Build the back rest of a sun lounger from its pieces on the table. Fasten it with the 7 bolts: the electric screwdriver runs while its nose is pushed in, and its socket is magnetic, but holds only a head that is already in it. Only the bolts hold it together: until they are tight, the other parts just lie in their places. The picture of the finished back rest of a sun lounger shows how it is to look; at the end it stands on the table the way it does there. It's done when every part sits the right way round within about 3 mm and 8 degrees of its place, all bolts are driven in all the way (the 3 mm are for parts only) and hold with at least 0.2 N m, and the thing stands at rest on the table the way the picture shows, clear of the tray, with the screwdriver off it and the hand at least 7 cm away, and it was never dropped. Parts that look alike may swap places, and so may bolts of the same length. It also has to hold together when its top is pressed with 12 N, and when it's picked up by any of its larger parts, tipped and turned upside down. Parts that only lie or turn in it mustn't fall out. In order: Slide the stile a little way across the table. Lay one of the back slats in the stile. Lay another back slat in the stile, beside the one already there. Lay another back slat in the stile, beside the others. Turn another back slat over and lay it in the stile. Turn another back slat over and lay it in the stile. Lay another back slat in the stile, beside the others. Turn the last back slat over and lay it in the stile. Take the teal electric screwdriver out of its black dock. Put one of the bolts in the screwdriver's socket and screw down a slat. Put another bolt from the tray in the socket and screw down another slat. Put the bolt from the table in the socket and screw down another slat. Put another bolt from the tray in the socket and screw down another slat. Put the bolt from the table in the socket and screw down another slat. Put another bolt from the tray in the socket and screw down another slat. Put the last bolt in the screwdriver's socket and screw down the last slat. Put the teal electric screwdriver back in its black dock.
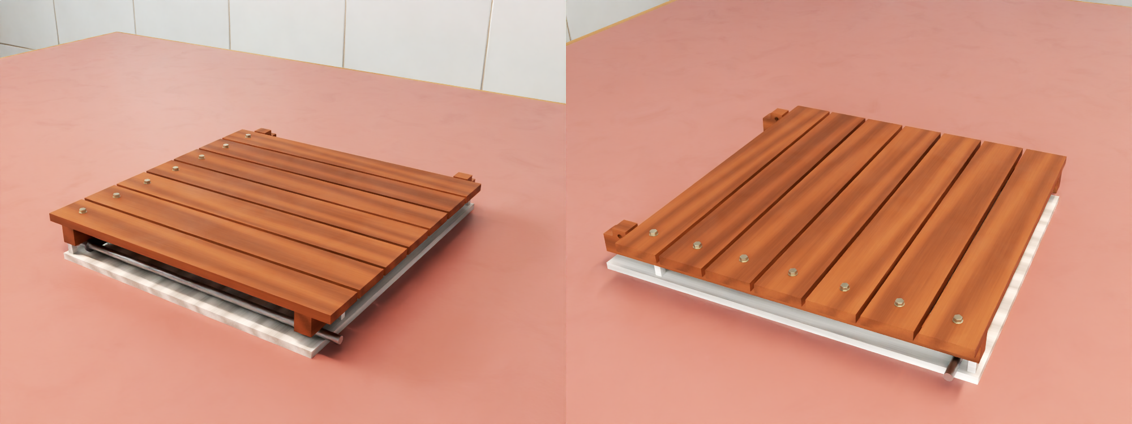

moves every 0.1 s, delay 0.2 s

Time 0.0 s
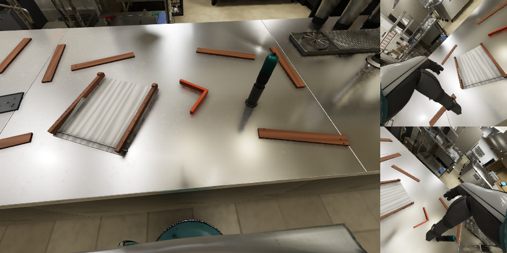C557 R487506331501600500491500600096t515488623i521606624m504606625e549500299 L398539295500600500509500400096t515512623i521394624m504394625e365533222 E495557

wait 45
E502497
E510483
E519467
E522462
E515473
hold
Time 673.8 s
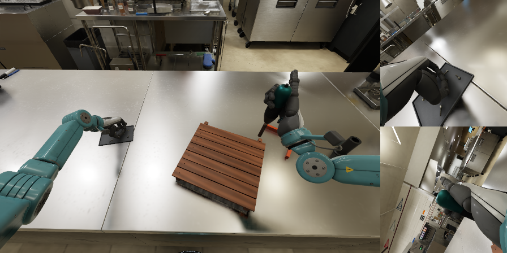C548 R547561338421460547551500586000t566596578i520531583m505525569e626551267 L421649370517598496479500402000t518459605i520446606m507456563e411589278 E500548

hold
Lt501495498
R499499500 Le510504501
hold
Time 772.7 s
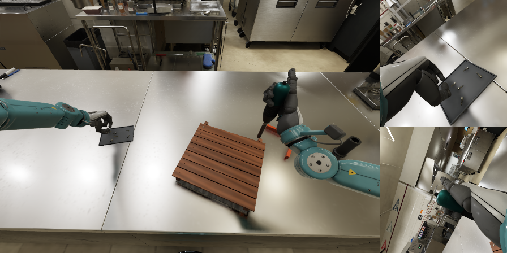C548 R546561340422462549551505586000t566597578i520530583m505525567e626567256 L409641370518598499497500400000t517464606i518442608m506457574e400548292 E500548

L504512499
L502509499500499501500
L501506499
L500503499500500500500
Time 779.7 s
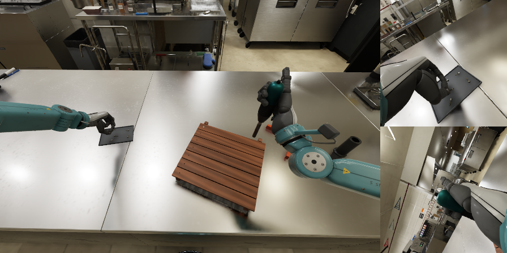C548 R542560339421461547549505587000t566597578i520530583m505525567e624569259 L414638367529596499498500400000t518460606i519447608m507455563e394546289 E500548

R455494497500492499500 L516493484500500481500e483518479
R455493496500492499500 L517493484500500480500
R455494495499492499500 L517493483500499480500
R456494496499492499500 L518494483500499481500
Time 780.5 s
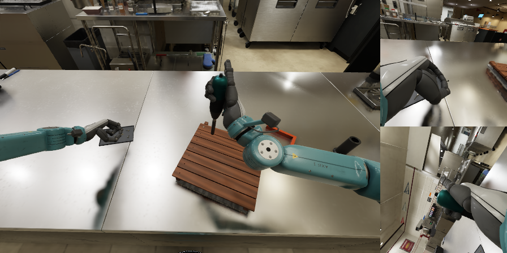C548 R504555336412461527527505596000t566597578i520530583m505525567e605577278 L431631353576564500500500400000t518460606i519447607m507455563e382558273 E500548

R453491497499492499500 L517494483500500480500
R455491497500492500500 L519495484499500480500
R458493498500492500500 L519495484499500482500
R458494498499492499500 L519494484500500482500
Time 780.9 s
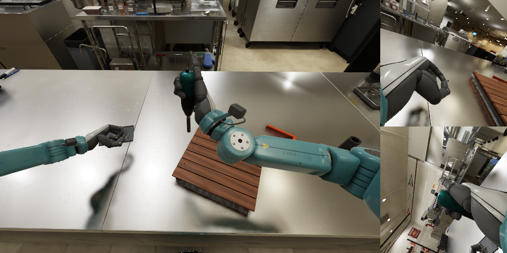C548 R484552334409462517516506599000t566597578i520530583m505525567e591578287 L439627345591541500500501400000t518460606i519447607m507455563e381565267 E500548

R457493497499492499500 L519493484500500481500
R455494496500492499500e465489514 L519493483500500480500
R454494497500492499500e464482515 L520494483500499481500
R459494497500493499500 L518495485500499483500
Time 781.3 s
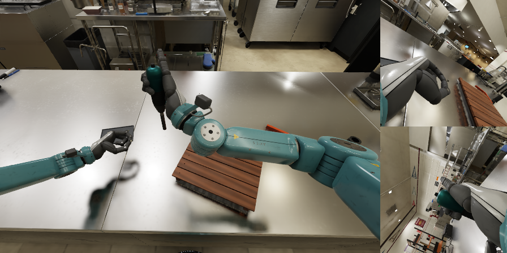C548 R465549333408461506504506600000t566597578i520530583m505525567e577577293 L448623339599515500500500400000t518460606i519447607m507455563e382572264 E500548

R465495497500494499500 L515496488500500485500
R475496499499496499500 L512497491500500488500
R483496500499497499500 L508498494500500492500
R491498500 L504499496500500496500
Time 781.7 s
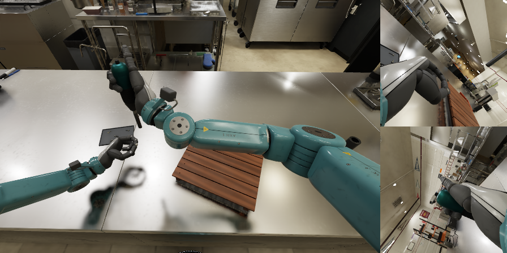C548 R450547331408461496494505600000t566597578i520530583m505525567e562573297 L454621333600492501501500400000t518459606i519447607m507455563e385579262 E500548

hold
hold
R500499500
R500499500501500499500
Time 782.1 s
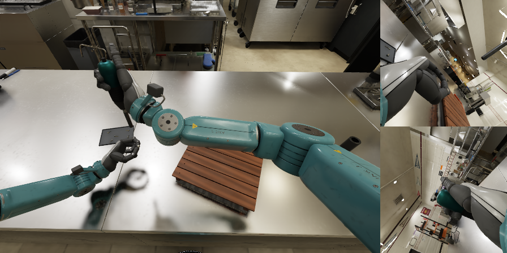C548 R443546331408461493490506599000t566597578i520530583m505525567e558572298 L457619331598482501501500400000t518459606i519447607m507455563e386582261 E500548

hold
hold
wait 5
Re500495502
Re501489505
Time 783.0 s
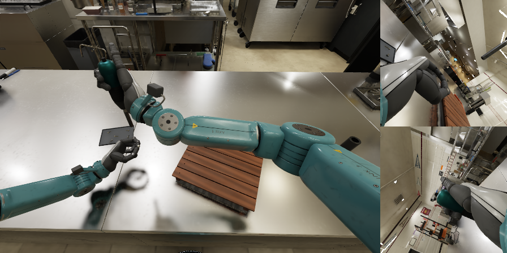C548 R443546331408462493490505599000t566597578i520530583m505525567e558572298 L457619331598482501501500400000t518459606i519447607m507455563e387582261 E500548

Re501483508
Re501483507
L500499500
hold
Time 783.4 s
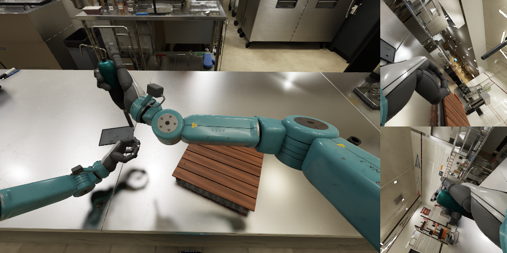C548 R443546331408462493490505599000t566597578i520530583m505525567e559568299 L457619331598482501501500400000t518459606i519447607m507455563e386582261 E500548

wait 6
Lt501494497
hold
hold
hold
hold
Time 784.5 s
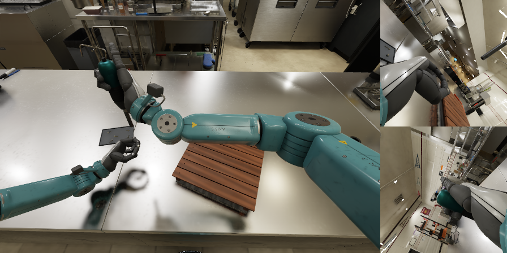C548 R443546331408462493490505599000t566597578i520530583m505525567e559566300 L457619331598482501501500400000t518459606i519447607m507455563e386582261 E500548

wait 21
Li502507495
hold
hold
Lt500493496
Li498505497
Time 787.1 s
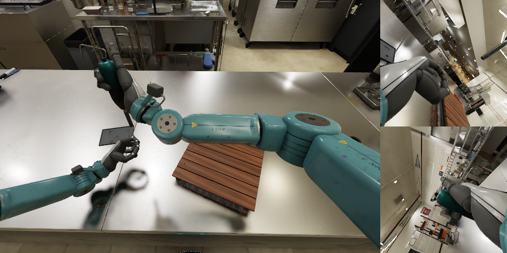C548 R443546331408462493490505599000t566597578i520530583m505525567e559566300 L457619331598482501501500400000t518460606i522448607m507455563e386582261 E500548

hold
R499503499500499500500 L501500500500501500500t501494497
R500499500500500499500 L500500500500500500500
Li501506497
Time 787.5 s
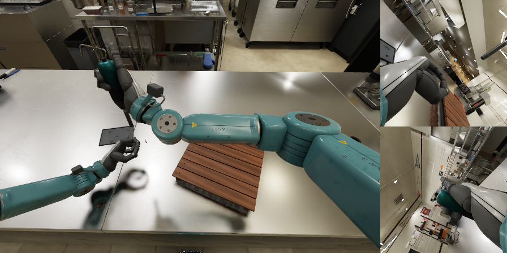C548 R443546331408462493490505599000t566597578i520530583m505525567e559566300 L457619331598482501501500400000t517458605i519449606m507455563e386582261 E500548

hold
hold
Lt502493496
hold
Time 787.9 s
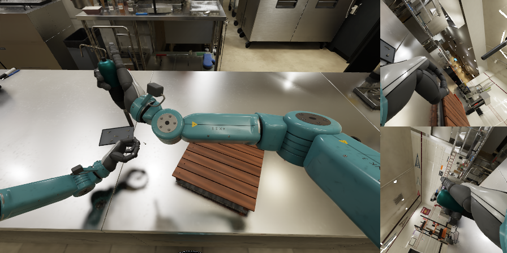C548 R443546331408462493490506599000t566597578i520530583m505525567e559566300 L457619331598482501501500400000t517458606i519449607m507455563e386582261 E500548

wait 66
R500497500
R500494500
R502490500
R504488500
R510488500500502500500 L499500501500500502500t502497498i501502498m500500502
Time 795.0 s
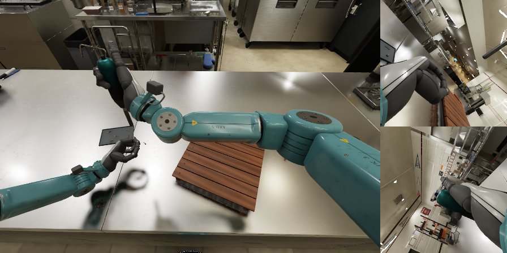C548 R443545331408462493490506599000t566597578i520530583m505525567e559565300 L457619331598482501501500400000t517458606i519449607m507455563e386582261 E500548

R518491500500504500500 L497501503500500504500t501502500i499497500m500501505
R530498501500505500500 L494502507501501507500t501505501i499493501m500501509
R540504503501507499500 L491504511501501511500t500505501m500499507
R546508504501508499500 L489505515501501514500t500504501m500500505
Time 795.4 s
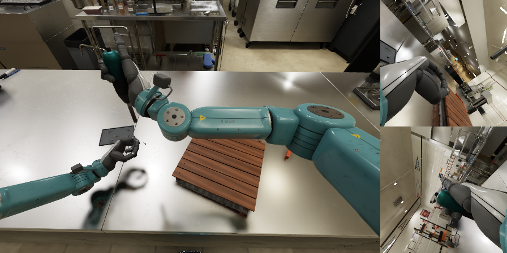C548 R448541331408461496493506600000t566597578i520530583m505525567e563562301 L457620331599484501501500400000t517459605i520448606m507456565e386581262 E500548

R547509503500508500500 L487506516501502516500m500501503
R545510503500508500500 L485506518502502518500m500500502
R543509503501508500500 L485506519502502519500m500500501
R543509504501508500500 L486506518502502519500
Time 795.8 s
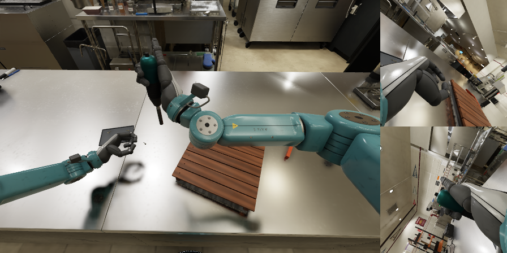C548 R466544333408462506504505600000t566597578i520530583m505525567e578564299 L452622337600503499499501400000t518464607i519442608m507457573e385576265 E500548

R545509504500508500500 L487505517501501518500
R547509503500508500500 L487505518501501518500
R548509503500508500500 L487505518502502519500
R549510503500509500500 L488506518502502519500
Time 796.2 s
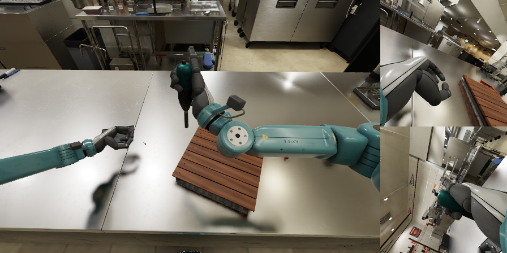C548 R487548335410461518518505598000t566597578i520530583m505525567e593567292 L445627346594533497495503400000t518464607i519442608m507456574e384570269 E500548

R549511503501509500500 L489506517501501518500
R547511503501508500500 L489506517501501518500
R546509503500508500500e527495475 L488506517502502518500
R545508503500508500500 L488506518502502518500
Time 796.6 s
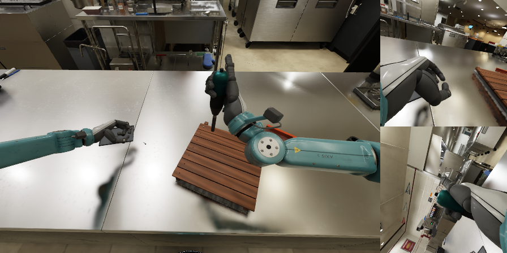C548 R508553336413461529530505595000t566597578i520530583m505525567e607568282 L440630353582557495492503400000t518464607i519442608m507456574e385564275 E500548

R544509503500508500500 L488507518501502519500
R546510504500508500500 L488507518501501519500
R547510505500508500500 L488506518502501518500
R541509504500508500500e516490480 L488507517502502518500
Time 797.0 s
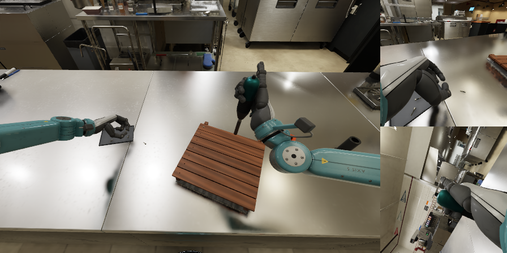C548 R528557338417460539541505591000t566597578i520530583m505525567e618566271 L434634361564577495488503401000t518464607i519442608m507456574e389558281 E500548

R533506502500506500500 L488508517501502519500
R522504501500504500500 L489507517501502519500
R513503501500503500500 L489506516502501518500
R506501500 L490506515502501516500
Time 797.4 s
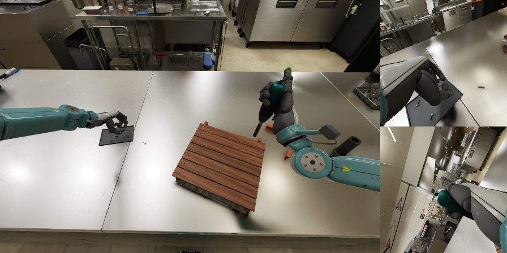C548 R545561340422460547550505587000t566597578i520530583m505525567e626562262 L428638368541591495485501401000t518464607i519442608m507456574e396553288 E500548

L492506513501501513500
L495504509501501509500
L497502505501501506500
R499499500 L498501502
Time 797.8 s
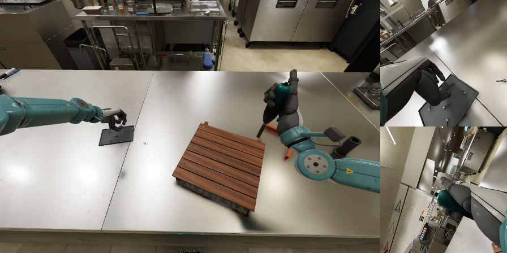C548 R547561340423459549551505586000t566597578i520530583m505525567e627562260 L423640373523597496483500401000t518464607i519442608m507456574e404551294 E500548

L500500501500500501500
hold
hold
L499500499
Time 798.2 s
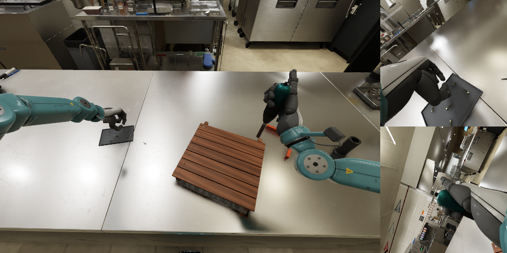C548 R547561340423459549551505586000t566597578i520530583m505525567e626562260 L422641375517598497483500402000t518464607i519442608m507456574e407551296 E500548

hold
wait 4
R500499500499500499500
hold
hold
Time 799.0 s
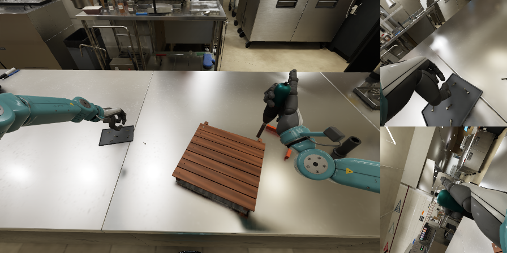C548 R547561340423459549551505586000t566597578i520530583m505525567e626562260 L422640375517598497483500402000t518464607i519442608m507456574e406551295 E500548

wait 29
L501502500
L502505499500499500500
L504510499500498500500
L504514499500497500500
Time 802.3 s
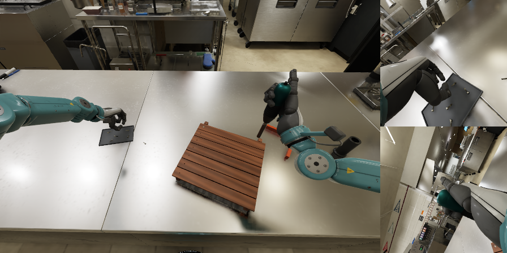C548 R547561340423460549551505586000t566597578i520530583m505525567e627561260 L422641375517598497483500402000t518464607i519442608m507456574e407551296 E500548

L504514499
L503511499
L501508499500499500500
L500505500
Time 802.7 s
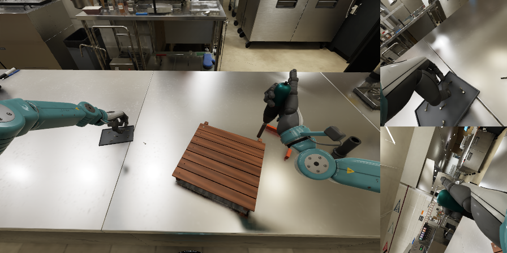C548 R547561340423460549551505586000t566597578i520530583m505525567e627561260 L424646375517598497486500401000t518464607i519442608m507456574e408555296 E500548

hold
hold
hold
hold
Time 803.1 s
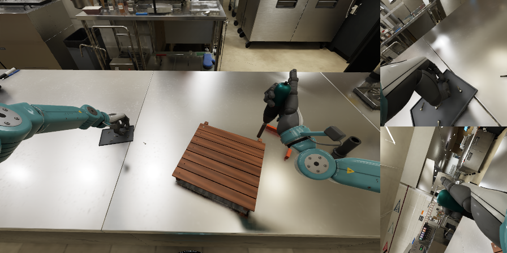C548 R547561340423460549551505586000t566597578i520530583m505525567e627561260 L424648374517598497487500401000t518464607i519442608m507456574e409557296 E500548

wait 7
L500501500
L500502500
L501502500
hold
L501501500
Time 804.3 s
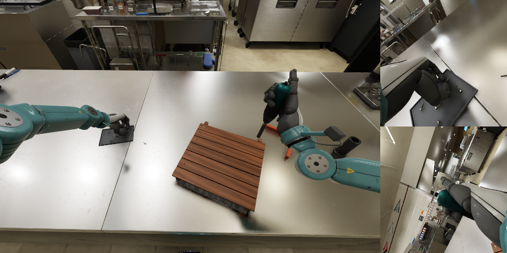C548 R547561340423460549551505586000t566597578i520530583m505525567e627561260 L424649374517598497487500401000t518464607i519442608m507456574e410558296 E500548

L501502500
hold
Li499500501
L501502500
Li499499501
hold
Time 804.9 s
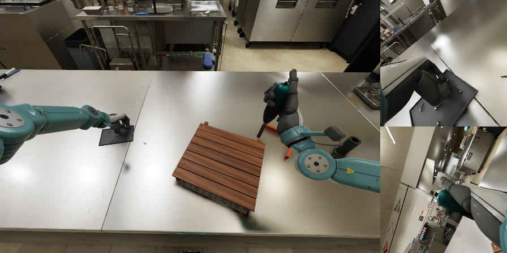C548 R547561340423460549551505586000t566597578i520530583m505525567e627561260 L424649375517598498487500401000t518464607i519442607m507456574e410558296 E500548

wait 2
L500503498i499498501
L500503496
L500503495
L500503494
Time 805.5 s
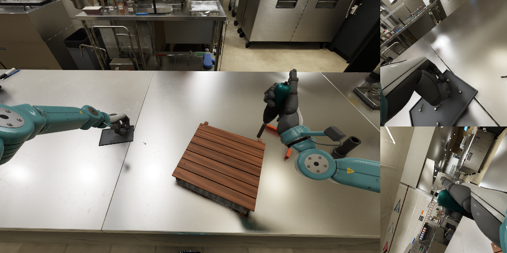C548 R547561340423460549551505586000t566597578i520530583m505525567e627561260 L424649375517598498487500401000t518464607i518442608m507457574e410558296 E500548

L499503493
L499504494
Li500501500
L500503499
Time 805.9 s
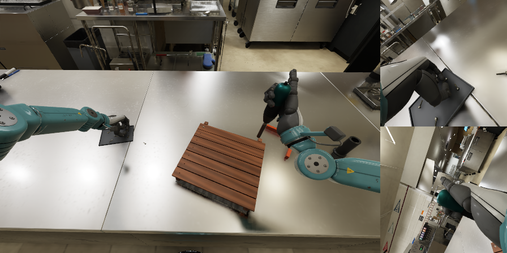C548 R547561340423460549551505586000t566597578i520530583m505525567e627561260 L424649373517598498487500401001t518464606i518441608m507457574e408557295 E500548

Li500501500
hold
Lt500499500i500502500
Lt500499499i500503499
L500503499t501496497i501505497m500500497
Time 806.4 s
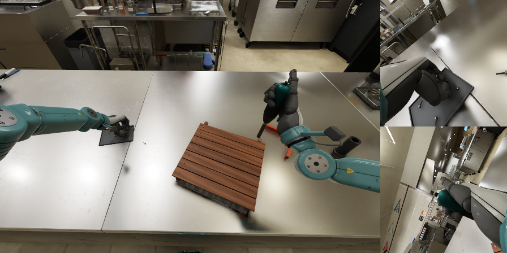C548 R547561340423460549551505586000t566597578i520530583m505525567e627561260 L424649373517598498487500401000t518464606i518442608m507457574e408557295 E500548

L500503499t501493496i502507496
Lm500500497
Lt500496499m500500497
L501502500t500496499i500504499m500500497
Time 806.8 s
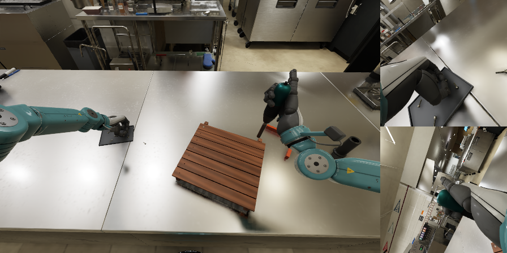C548 R547561340423460549551505586000t566597578i520530583m505525567e627561260 L424650372517598497487500401000t518460604i520447605m507456571e408557295 E500548

Lm500500497
Lt500495499m500500497
Lm500500497
Lm500500497
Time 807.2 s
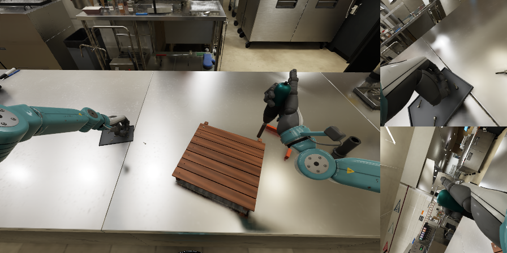C548 R547561340423460549551505586000t566597578i520530583m505525567e627561260 L425650373517598498487500401000t518460604i520447606m507456568e408557295 E500548

Lt501495498
L499502499m500499498
hold
Li501505498
hold
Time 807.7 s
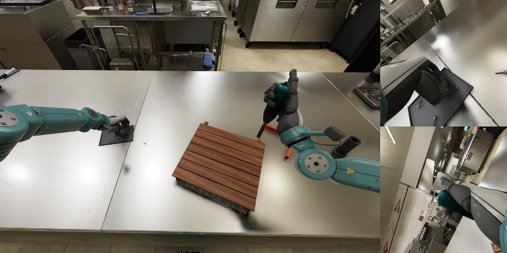C548 R547561340423460549551505586000t566597578i520530583m505525567e627561260 L425650373517598498487500401000t518460604i519447606m507456564e408557295 E500548

hold
hold
hold
hold
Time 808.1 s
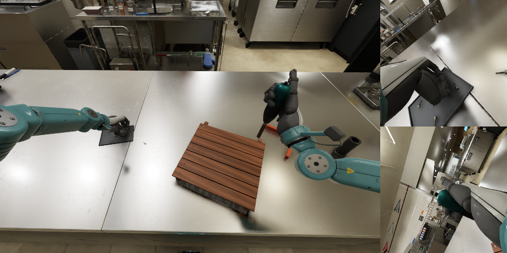C548 R547561340423460549551505586000t566597578i520530583m505525567e627561260 L424650373517598498487500401000t518460605i520447606m507455563e408557295 E500548

hold
Le507498504
hold
hold
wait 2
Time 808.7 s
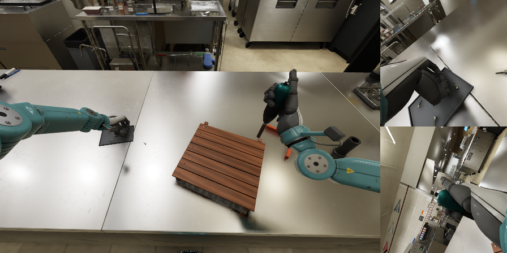C548 R547561340423460549551505586000t566597578i520530583m505525567e626561260 L424650373517598498487500401000t518460605i520447606m507455563e410556296 E500548

L500501500
L501500500
L501497500
L500493500
L500486500
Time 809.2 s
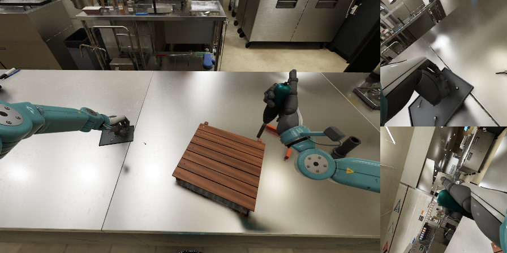C548 R547561340423460549551505586000t566597578i520530583m505525567e627561260 L425650373517598497487500401000t518460605i520447607m507455563e410556296 E500548

R499499500 L501482498500500498500i500504497
R495499500500499499500 L503480496500500494500t501494497i501506497
R489498500500498499500 L504482492499499491500
R480496499500497500500 L507485488499499488500
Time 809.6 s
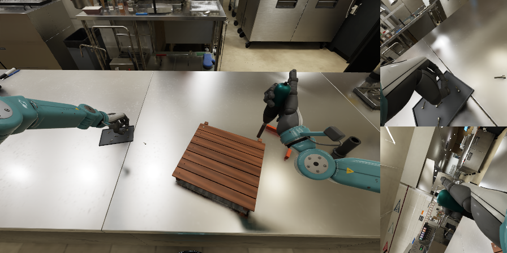C548 R547561340423460549551505586000t566597578i520530583m505525567e626561260 L425645372518598498487500401000t518460605i519447607m507455563e408551296 E500548

R472495498499495500500 L508489485499499485500
R465494498499493499500 L509491484499499482500
R460494497500493499500 L511492483498499481500e475515479
R457494497500492500500 L511493482498499480500
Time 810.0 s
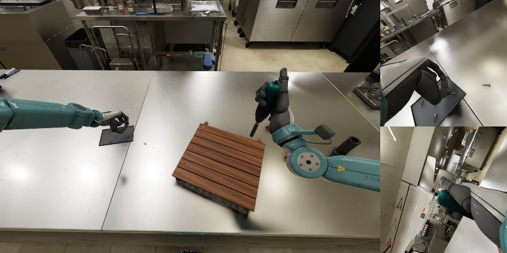C548 R539560340420460545547505588000t566597578i520530583m505525567e624564264 L428638368534594497488501401000t519460605i521447607m507455563e399547292 E500548

R455494496499492499500e478506526 L510493482499499480500
R454493496499492499500 L511493483499499480500
R454492497500492499500 L511493484499498481500
R454492498500491499500 L511493484499498481500i500506496
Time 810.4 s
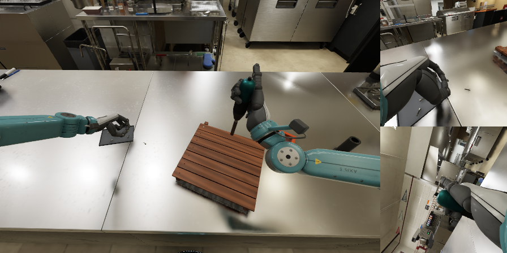C548 R521558338416460536537505593000t566597578i520530583m505525567e616567273 L434634360559581496490502401000t519460605i521447607m507455563e389554283 E500548

R454492497500491499500 L511493483499499482500
R455493496499492499500e470500523 L512494483499499481500
R456494495499492499500 L512494483499499480500e496514488
R457494495500492499500 L512493482499499480500
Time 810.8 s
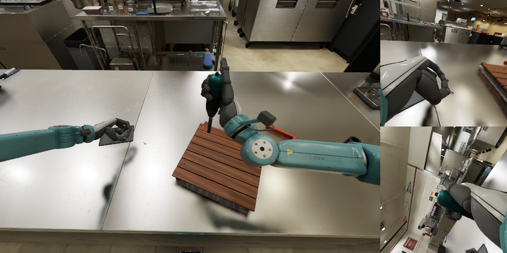C548 R501554336412460525525504597000t566597578i520530583m505525567e604570284 L440630353579562496493503400000t518460605i520447607m507455563e385561276 E500548

R458493496500493499500 L513493482499499481500
R457492496500493499500 L513494482498499482500
R456492497499492499500 L512495483498499482500
R456492497499492499500e466493514 L512495483499499481500
